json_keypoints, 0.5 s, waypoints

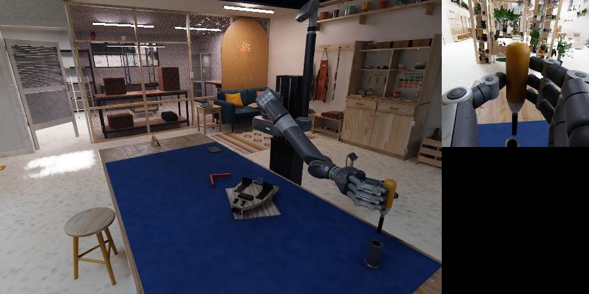R 338 861 274, 11 99 3, 99 -11 0, 28, tips 0 -25 174, 30 27 178, 0 27 178, -30 28 178. Base. Camera 1134 1188 690, -47 -82 -33, -86 50 -2
{"arm": {"points": [324.0, 741.4, 270.2, 313.4, 863.3, 273.6, 361.6, 857.9, 273.5], "thumb": [0.0, -24.8, 174.2], "index": [30.3, 26.6, 177.9], "middle": [0.0, 27.0, 177.8], "ring": [-30.3, 27.5, 177.7]}, "base": [0.0, 0.0, 0.000]}

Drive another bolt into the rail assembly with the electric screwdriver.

{"arm": {"points": [324.3, 740.6, 270.8, 321.1, 861.6, 274.4, 354.5, 857.9, 274.3], "thumb": [0.0, -0.2, 163.5], "index": [30.3, 13.6, 174.9], "middle": [0.0, 13.7, 174.4], "ring": [-30.3, 15.2, 174.4]}}
